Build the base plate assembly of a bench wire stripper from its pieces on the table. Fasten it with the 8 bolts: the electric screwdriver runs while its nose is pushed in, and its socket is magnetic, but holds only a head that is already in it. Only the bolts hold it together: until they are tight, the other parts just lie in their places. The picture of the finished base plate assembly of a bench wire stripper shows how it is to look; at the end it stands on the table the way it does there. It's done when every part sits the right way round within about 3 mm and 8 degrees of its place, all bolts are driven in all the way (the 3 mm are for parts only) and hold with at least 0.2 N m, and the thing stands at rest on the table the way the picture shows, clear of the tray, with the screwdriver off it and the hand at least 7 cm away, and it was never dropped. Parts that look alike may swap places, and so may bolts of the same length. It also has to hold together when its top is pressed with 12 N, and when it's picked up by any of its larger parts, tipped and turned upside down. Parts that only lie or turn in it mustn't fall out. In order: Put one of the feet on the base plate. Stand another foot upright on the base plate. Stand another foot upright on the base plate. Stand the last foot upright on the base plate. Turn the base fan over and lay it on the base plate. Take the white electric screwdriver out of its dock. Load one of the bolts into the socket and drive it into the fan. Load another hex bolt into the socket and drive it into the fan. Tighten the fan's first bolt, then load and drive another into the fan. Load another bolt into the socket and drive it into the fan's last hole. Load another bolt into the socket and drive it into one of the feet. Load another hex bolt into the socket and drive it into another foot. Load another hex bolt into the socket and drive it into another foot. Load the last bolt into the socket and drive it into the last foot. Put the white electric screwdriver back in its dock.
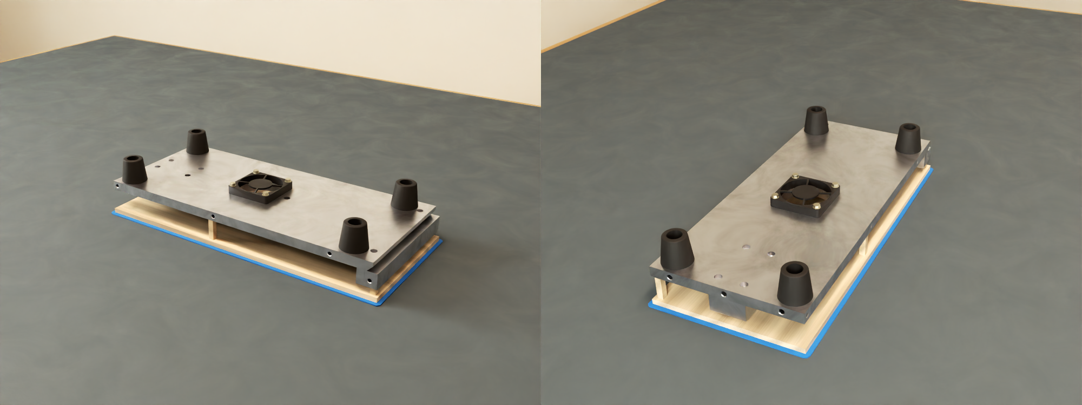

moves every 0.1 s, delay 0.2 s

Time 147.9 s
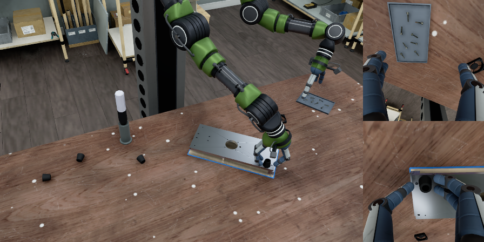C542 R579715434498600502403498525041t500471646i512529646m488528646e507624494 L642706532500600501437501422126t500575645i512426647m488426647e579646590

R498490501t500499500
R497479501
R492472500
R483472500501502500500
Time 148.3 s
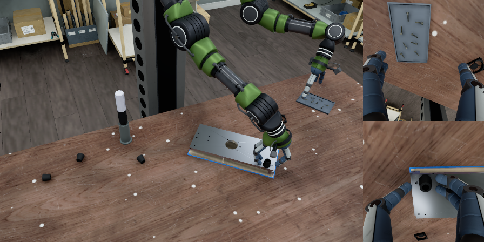C542 R579712434498600502403498525044t500469646i512530646m488530646e506626495 L642706532500600501437501422126t500575645i512426647m488426647e579646590

R467480499501504500500
R450490498500506500500
R439498498500507500500
R433502499500508500500
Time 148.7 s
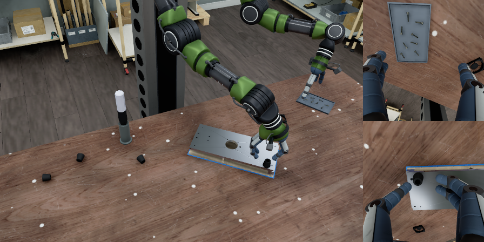C542 R571705433499600502404498528044t500469646i512530646m488530646e497634500 L642706532500600501437501422126t500575645i512426647m488426647e579646590

R432503499500508500500
R432503498500508500500
R432503497500508501500
R432502496500509501500
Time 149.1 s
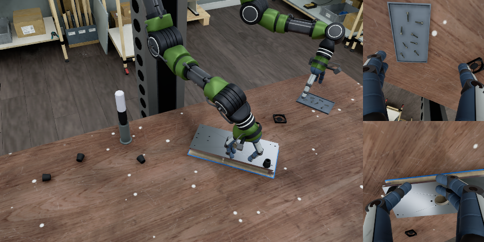C542 R548706432500600502407499537044t500469646i512530646m488530646e483644508 L642706532500600501437501422126t500575645i512426647m488426647e579646590

R433502496500509501500
R434502497500509500500
R434502498500508500500
R433503498500508500500
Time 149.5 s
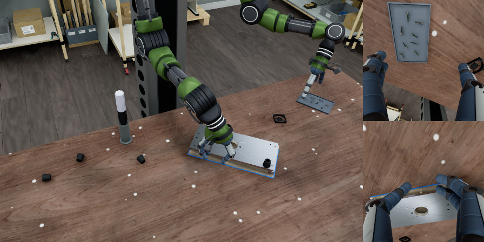C542 R526706430500600502411499546044t500469646i512530646m488530646e472648515 L642706532500600501437501422126t500575645i512426647m488426647e579646590

R432503497500508501500
R432503498500508501500
R433503498499508501500
R434502498499508501500
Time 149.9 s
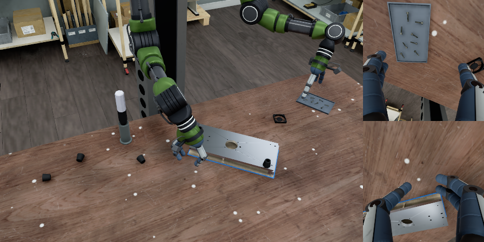C542 R506707429500600502415499553044t500469646i512530646m488530646e466650519 L642706532500600501437501422126t500575645i512426647m488426647e579646590

R434502496500508501500
R433502496500508500500
R433503495500509500500
R434503496500509500500
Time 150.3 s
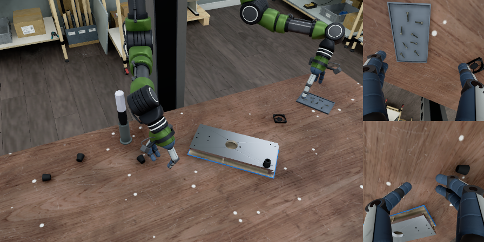C542 R482708427500600502422499562044t500469646i512530646m488530646e460651523 L642706532500600501437501422126t500575645i512426647m488426647e579646590

R434503496500509501500
R434501497499508501500
R433501497499508501500
R433501497500508501500
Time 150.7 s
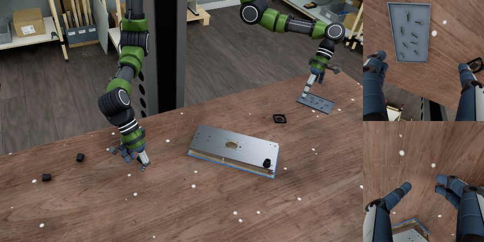C542 R459710425500600501428499570044t500469646i512530646m488530646e456651522 L642706532500600501437501422126t500575645i512426647m488426647e579646590

R432502497500508501500
R433502496500508500500
R433501496500508500500
R434501496500509500500
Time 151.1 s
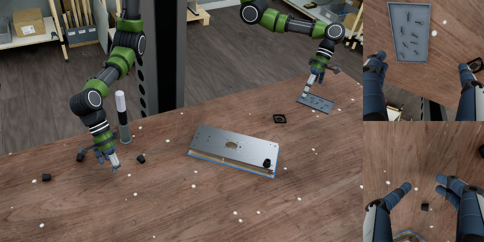C542 R437710423500600501435500576044t500469646i512530646m488530646e451650518 L642706532500600501437501422126t500575645i512426647m488426647e579646590

R435501498500509501500
R435502499499508501500
R435502499499508501500
R435501499499508501500
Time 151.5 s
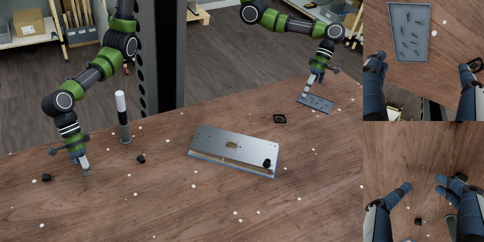C542 R415711421501600501443500582044t500469646i512530646m488530646e443647512 L642706532500600501437501422126t500575645i512426647m488426647e579646590

R436501498500508501500
R438501498500508500500
R450506498500507500500
R465512499
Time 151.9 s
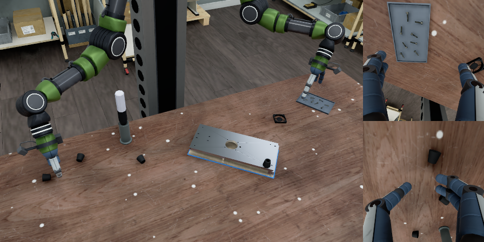C542 R393712420501600501451500587044t500469646i512530646m488530646e433642505 L642706532500600501437501422126t500575645i512426647m488426647e579646590

R482513500
R492508501500501501500
R498502501
hold
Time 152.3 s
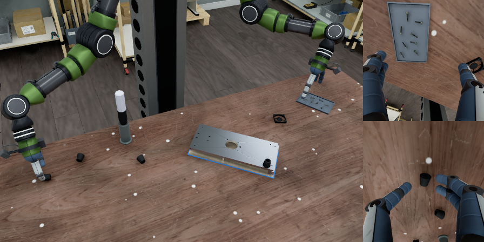C542 R384716419501600501454500589044t500469646i512530646m488530646e427637501 L642706532500600501437501422126t500575645i512426647m488426647e579646589

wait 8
R500499501
hold
hold
hold
hold
hold
